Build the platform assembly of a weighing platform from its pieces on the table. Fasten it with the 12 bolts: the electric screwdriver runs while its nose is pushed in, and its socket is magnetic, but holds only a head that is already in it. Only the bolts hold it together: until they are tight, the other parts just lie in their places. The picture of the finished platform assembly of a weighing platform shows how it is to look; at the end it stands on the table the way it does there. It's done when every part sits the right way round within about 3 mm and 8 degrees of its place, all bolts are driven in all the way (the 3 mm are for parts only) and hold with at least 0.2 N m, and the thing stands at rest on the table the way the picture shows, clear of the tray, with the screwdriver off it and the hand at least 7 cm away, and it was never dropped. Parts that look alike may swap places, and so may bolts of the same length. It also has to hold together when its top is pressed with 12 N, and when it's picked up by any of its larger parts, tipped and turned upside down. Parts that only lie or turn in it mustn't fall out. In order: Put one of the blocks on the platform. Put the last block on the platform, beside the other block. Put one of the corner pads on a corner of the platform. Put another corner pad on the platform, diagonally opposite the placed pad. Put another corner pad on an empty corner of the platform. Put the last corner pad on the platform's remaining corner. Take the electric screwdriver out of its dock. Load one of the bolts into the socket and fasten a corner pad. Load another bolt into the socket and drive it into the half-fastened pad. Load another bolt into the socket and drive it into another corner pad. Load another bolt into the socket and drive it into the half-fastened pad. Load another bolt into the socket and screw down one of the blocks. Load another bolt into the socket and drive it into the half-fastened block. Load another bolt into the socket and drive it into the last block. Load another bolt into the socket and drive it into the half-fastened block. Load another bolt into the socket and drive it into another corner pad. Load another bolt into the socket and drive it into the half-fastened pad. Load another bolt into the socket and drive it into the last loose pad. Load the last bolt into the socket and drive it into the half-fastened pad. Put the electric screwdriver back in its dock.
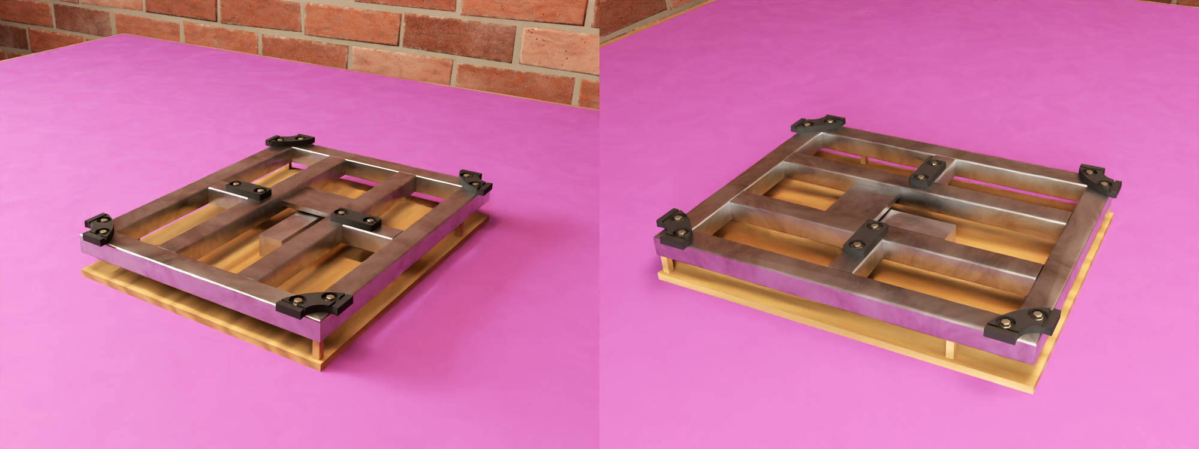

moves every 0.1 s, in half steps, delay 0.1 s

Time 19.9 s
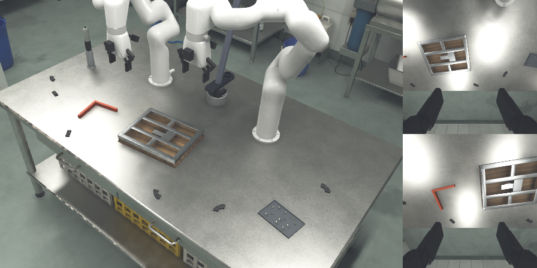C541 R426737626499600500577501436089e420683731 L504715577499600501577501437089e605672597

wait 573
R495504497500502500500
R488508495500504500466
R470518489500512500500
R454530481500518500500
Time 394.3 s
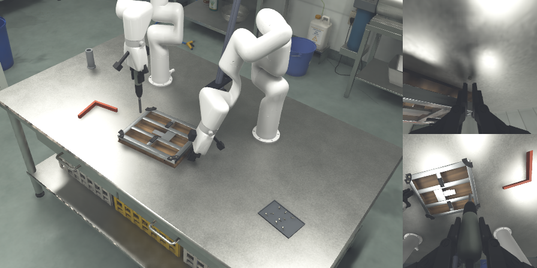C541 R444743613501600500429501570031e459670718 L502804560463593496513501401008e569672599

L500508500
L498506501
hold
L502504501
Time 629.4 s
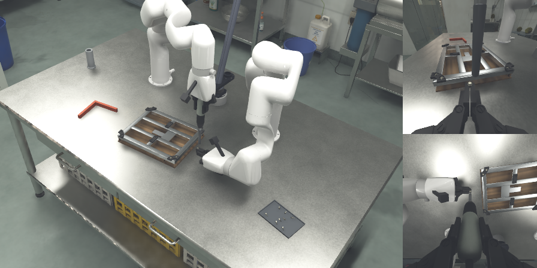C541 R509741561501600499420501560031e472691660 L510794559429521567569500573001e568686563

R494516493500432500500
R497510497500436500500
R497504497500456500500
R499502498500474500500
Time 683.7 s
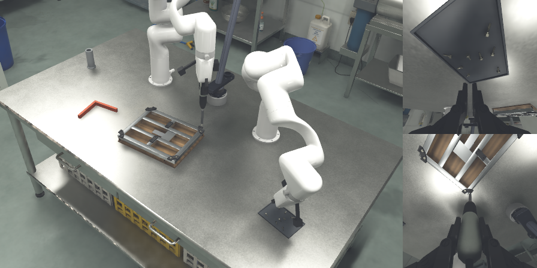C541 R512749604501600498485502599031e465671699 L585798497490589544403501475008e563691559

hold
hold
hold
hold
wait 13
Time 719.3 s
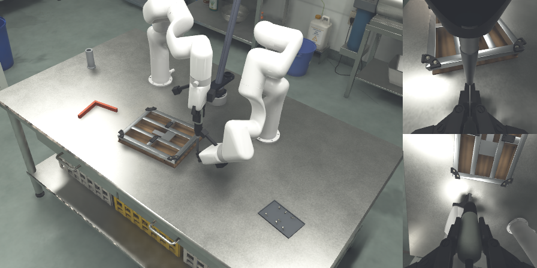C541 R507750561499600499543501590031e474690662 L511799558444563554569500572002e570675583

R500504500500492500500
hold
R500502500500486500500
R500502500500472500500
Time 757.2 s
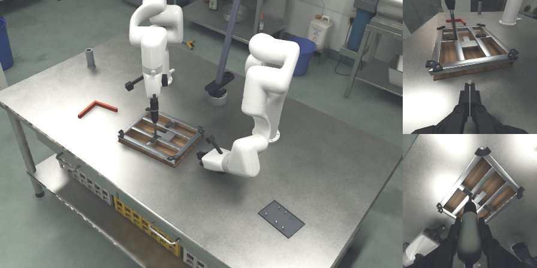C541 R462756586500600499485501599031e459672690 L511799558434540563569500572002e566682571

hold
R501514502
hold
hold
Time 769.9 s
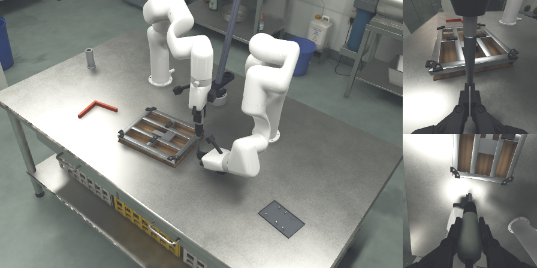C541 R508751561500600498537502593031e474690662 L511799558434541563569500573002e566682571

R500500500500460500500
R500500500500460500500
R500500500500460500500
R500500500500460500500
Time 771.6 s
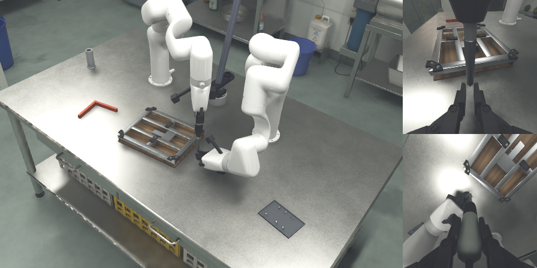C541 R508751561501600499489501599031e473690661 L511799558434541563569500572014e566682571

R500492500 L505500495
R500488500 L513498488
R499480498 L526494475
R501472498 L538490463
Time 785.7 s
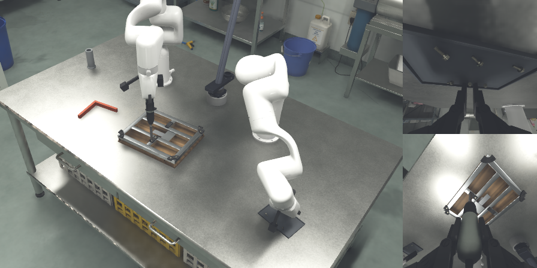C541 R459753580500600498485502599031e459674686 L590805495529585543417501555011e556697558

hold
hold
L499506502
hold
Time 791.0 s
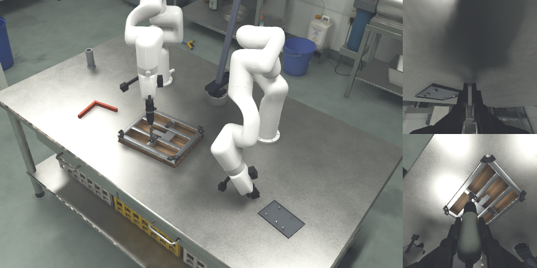C541 R458753580500600499485501599031e458674686 L563805513553585496506501600006e555679586

L500506500
L498504501500502500514
L498502501500502500506
L498502501500500500500
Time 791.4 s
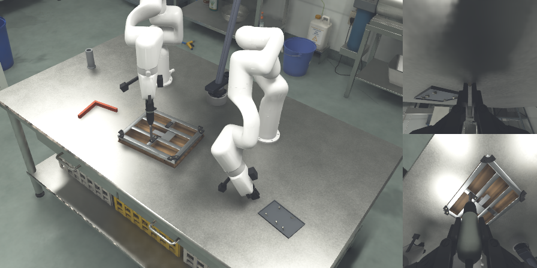C541 R458753580500600499485501599031e458674686 L563806513553585495507501600006e555680586

hold
hold
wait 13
R500500500 L501502502
R500504500 L501500502
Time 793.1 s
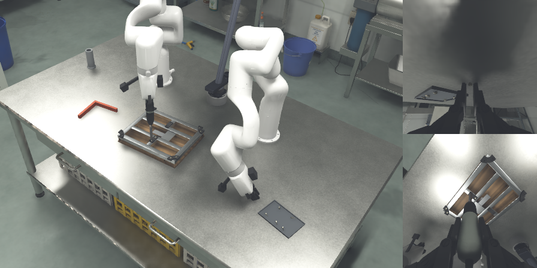C541 R458753580500600499485501599031e458674686 L563806512553585495507501600012e554680586

R499508498 L502494501501500502500
R499508498 L506484498502500506500
R498510501 L515478496502498514497
R498514501 L526478497500498525500
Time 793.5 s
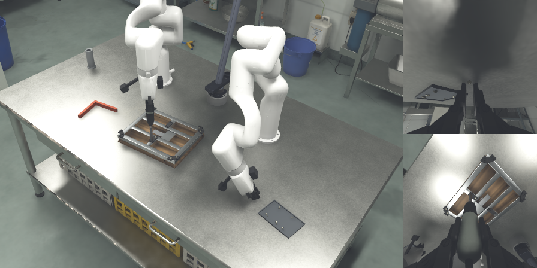C541 R459754579500600499485501599031e458674685 L564804513551586496507501600012e557678586

R498516501 L537480499501500535500
R498518501 L539484498504500538500
R499518502 L531490498504500530500
L520494497501500520500
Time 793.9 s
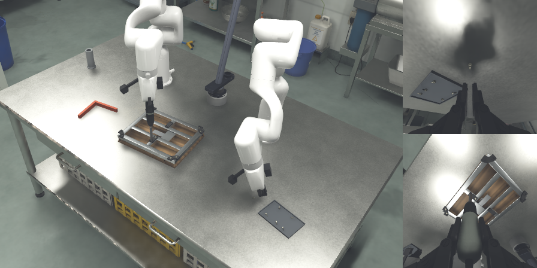C541 R458755579501600499485501599031e458674685 L570800512530595497506501600008e572673589

L510500499499500513500
L504500499499500504500
R499516502
hold
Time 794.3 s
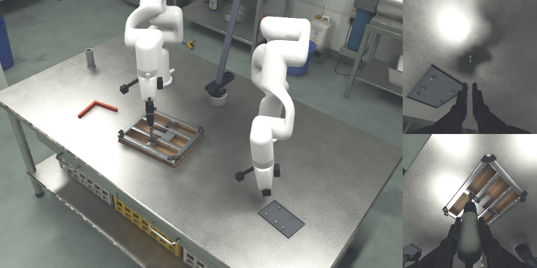C541 R458755579501600499485501599031e458674685 L573799512520598498506501600008e577672590

hold
R501516502 L502500499
hold
hold
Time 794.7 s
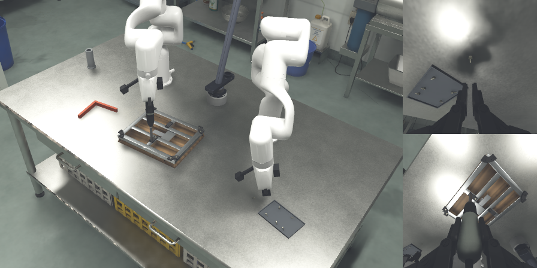C541 R458755579501600499485501599031e458674685 L573799512520598497507501600008e577672590

hold
hold
hold
hold
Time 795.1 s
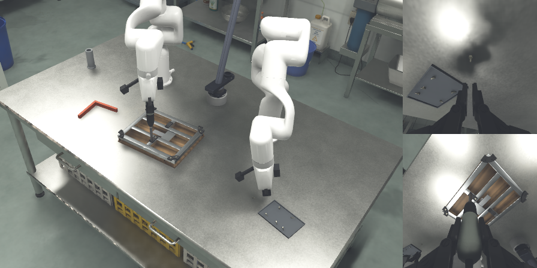C541 R458756579501600499485501599031e458674685 L573799512520598497506501600008e577672590

hold
R498514501
hold
hold
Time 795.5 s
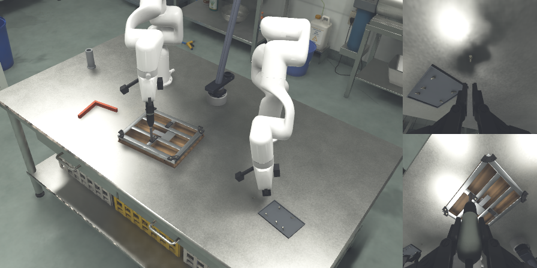C541 R458756579501600499485501599031e458674685 L573799512520598497506501600008e577672590

R501514502
hold
hold
hold
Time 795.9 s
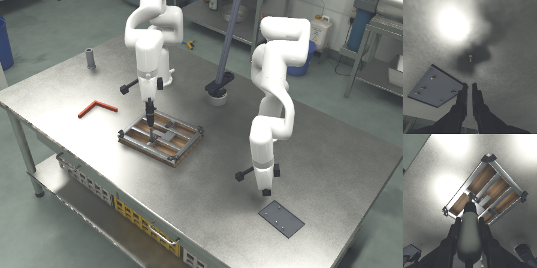C541 R458756579501600499485501599031e458674684 L573799512520598497506501600008e577672590

hold
hold
R501514502
hold
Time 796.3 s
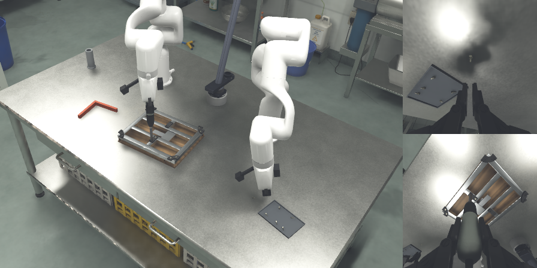C541 R458756579500600499485501599031e458674685 L573799512520598497506501600008e577672590

hold
hold
hold
hold
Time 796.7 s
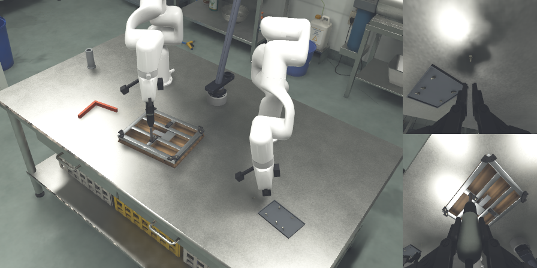C541 R459756579500600499485501599031e458674685 L573799512520598497506501600008e577672590

hold
hold
hold
hold
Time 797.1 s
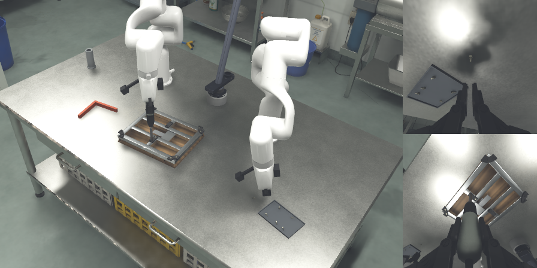C541 R459756579500600499484501599031e458674685 L573799512520598497506501600008e577672590

R499514502
hold
hold
R499512502498500501500
hold
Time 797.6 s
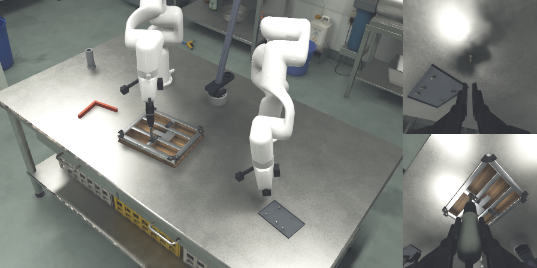C541 R459756580500600499485501599031e458674685 L573799512520598497506501600008e577672590

hold
hold
hold
hold
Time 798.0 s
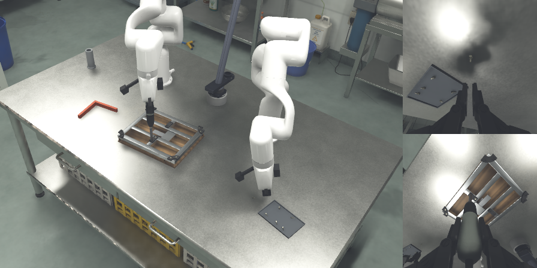C541 R458756580501600499485501599031e458674685 L573799512520598497506501600008e577672590

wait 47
L498502501
L492504502
R501508502 L482508503
R501502502 L472514503
R499492502 L466520503500498500500
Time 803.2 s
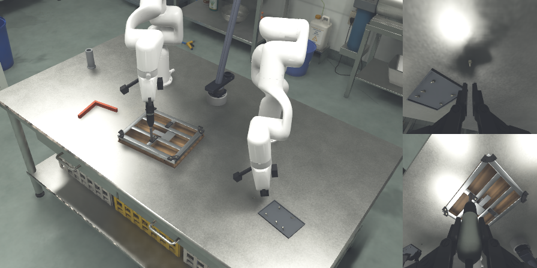C541 R458756580500600499485501599031e458674685 L571800512520598497506501600009e576672589

R499480502 L474520503
R499464502 L484518502
R499450498 L496514499
R501458498 L498512499
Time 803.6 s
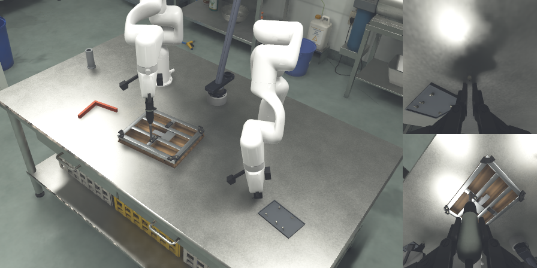C541 R458750580500600498485502599031e458673687 L566805513521598498505501600008e570674587

R502470499 L500510500
R501480498 L498508501
R502490499
L500502500
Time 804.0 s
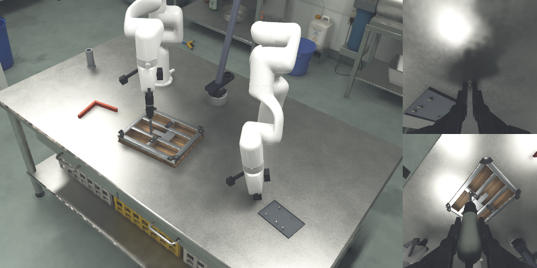C541 R458745580500600498485502599031e458673687 L566806513521598498505501600008e568675586

R500498500 L500504500
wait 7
L500506500
hold
L500506500500500500495
hold
hold
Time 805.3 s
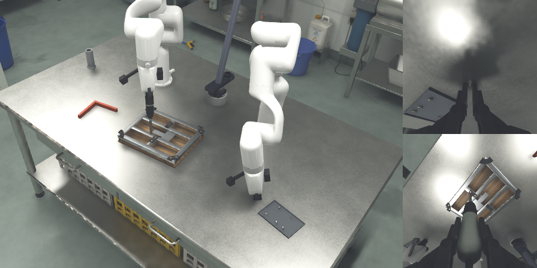C541 R459745580500600498485502599031e458673687 L566806512520598498505501600009e568675586

hold
hold
hold
hold
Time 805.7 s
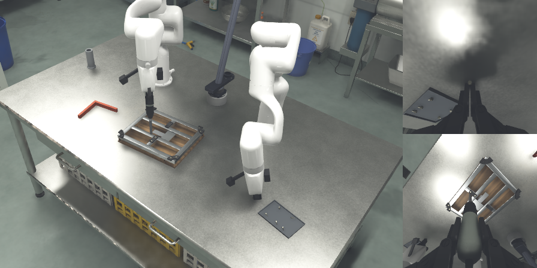C541 R459745580500600498485502599031e458673687 L566807512520598498505501600002e568675585

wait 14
L501504502
L501500502
L501494504
L499482504502502501500
L490470509506504507500
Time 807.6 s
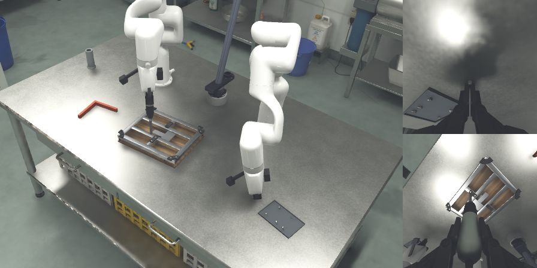C541 R459745580500600498485502599031e458673687 L566806513520598498506501600002e569674586

L473468524514508515500
L456468538523514523500
L439468551529520532500
L429472560531522539500
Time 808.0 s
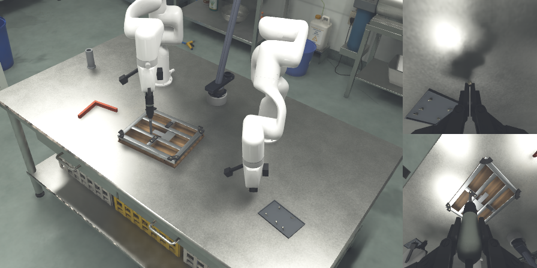C541 R459745580500600498485502599031e458673687 L560800518510599507513492599002e576672590

L422476566533524547500
L420482566533526549500
L420492564530524552500
L422500564528522553500
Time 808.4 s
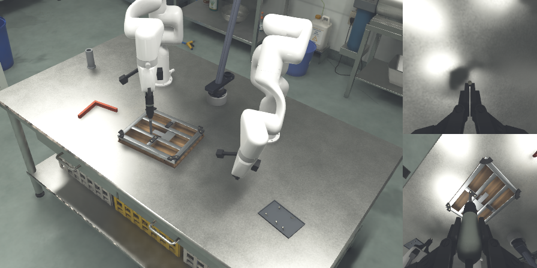C541 R459745580500600498485502599031e458673687 L544794531482594530535478591002e578671592

L424502565525520556500
L422504566523518558500e454518465
L425510563521516557500
L423512561519514557500
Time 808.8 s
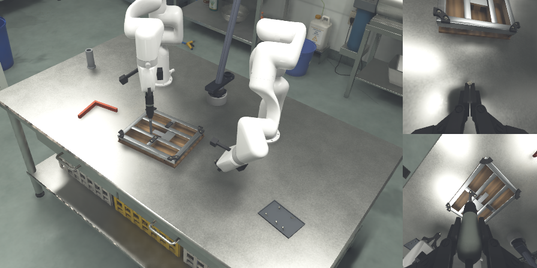C541 R459745580500600498485502599031e458673687 L528795545454574550557481580002e571674586

L434514555516510554500
L446516547512506545500
L466512529508502531500
L483508515505502517500
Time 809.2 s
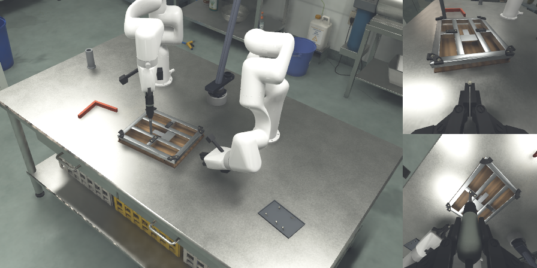C541 R459745580500600498485502599031e458673687 L513798557437547562569496573002e561680577

L493504504502500508500
hold
hold
hold
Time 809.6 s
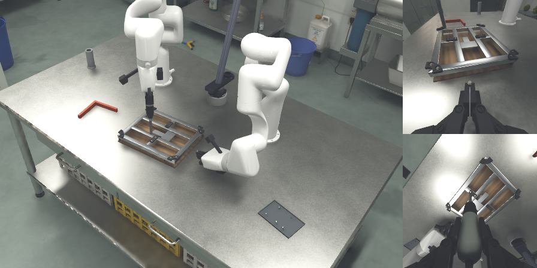C541 R459745580500600498485502599031e458673687 L511799558434541563569500572002e559682574

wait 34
R504498499500498500500
R511496495500496500500
R529492491500490500500
R551486483500480500500
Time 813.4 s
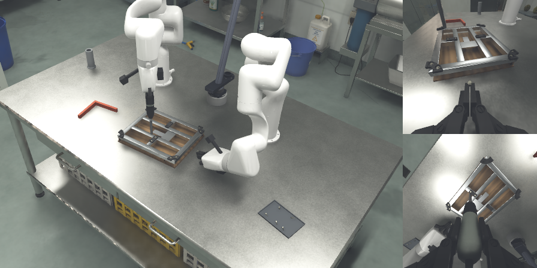C541 R459745579500600498484502599031e459674686 L511799558434541563569500572002e559683574

R572484475500474500500
R586486472500470500500
R585492470500468500500
R589496469500468500500
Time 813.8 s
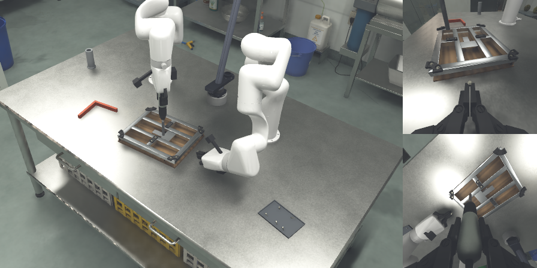C541 R474742574501600499466501594031e461676681 L511799558434541563569500572002e559682574

R593502469500466500500
R589504469498468501500
R585508470500468500500
R584514474499470498500
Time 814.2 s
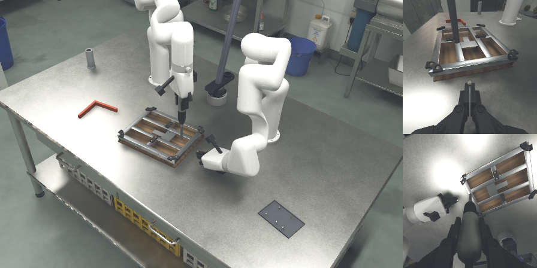C541 R493742567501600499444501583031e466682671 L511799558434541563569500572002e559682574

R573514479499474498500
R548508485498484501500
R525502492498492501500
hold
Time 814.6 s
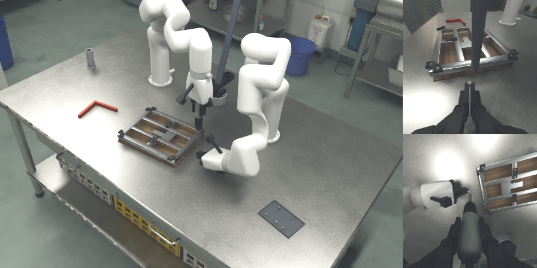C541 R508745563501600499430501571031e471689663 L511799558434541563569500572002e559682574

hold
R500498500
hold
hold
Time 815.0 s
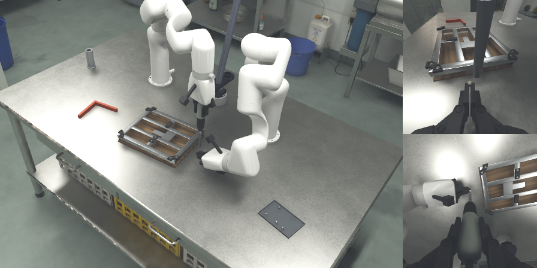C541 R509745562501600499429502570031e471689662 L511799558434541563569500572002e559683574

hold
hold
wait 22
R498500499500492500500
R497502497500480500500
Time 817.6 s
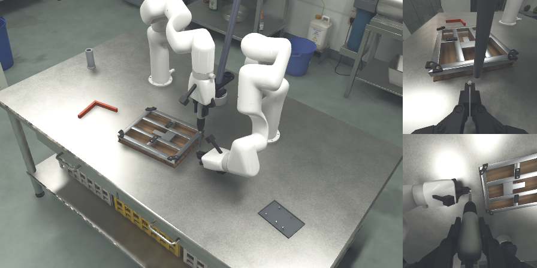C541 R509745562501600499428502570031e471689662 L511799558434540563569500572002e559683574

R494508493502462499500
R492514492502440499500
R492516492500432500500
R497512495498436501500
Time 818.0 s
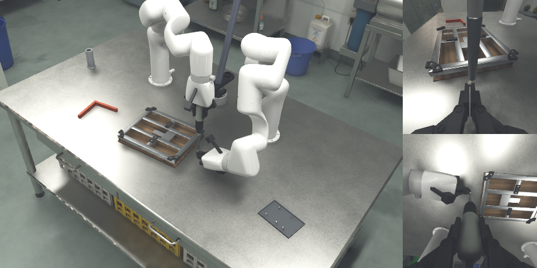C541 R508748561501600500409501540031e470690661 L511799558434541563569500572002e559683574

R501506498500450500500
R499506498500464500500
R498504499500480500500
R500500500499490498500
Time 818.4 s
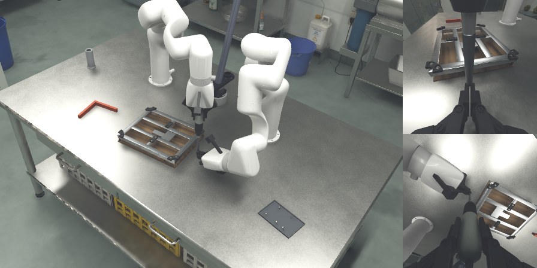C541 R508750560501600500400501508031e469691660 L511799558434541563569500572002e559682574

R502500501500512500500
R500498500500540500500
R500498500500556500500 L500498500
R501498502500560500500
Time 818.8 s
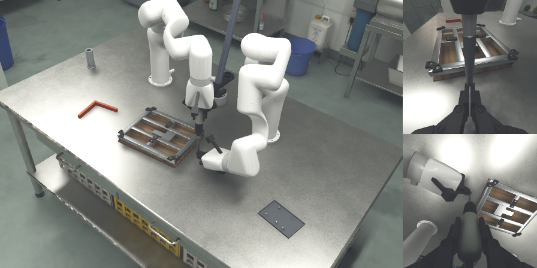C541 R508750560502600500403502525031e469691660 L511799558434541563569500572002e559683574

R501500504500560500500
R499502502500560500500
R496502499500558500500
R497500497500558500500
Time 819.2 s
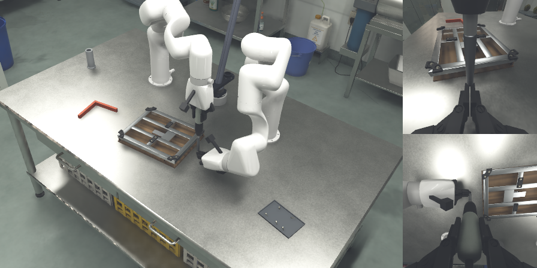C541 R508750561502600499424502565031e470690661 L511799558434541563569500572002e559682574

R499500498501560502500
R502500501500560500500
R501502502500560500500
R500500500500560500500
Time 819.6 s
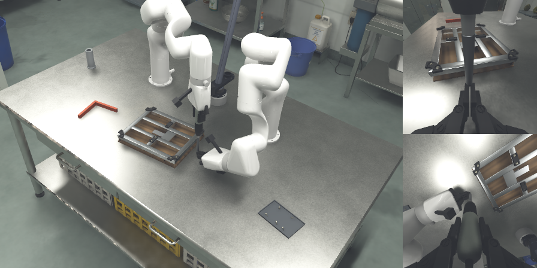C541 R507750561501600498461502592031e472690662 L511799559434541563569500572002e559682574

R500502500500558500500
R500502500500558500500
R500502500500558500500
R500502500500560500500
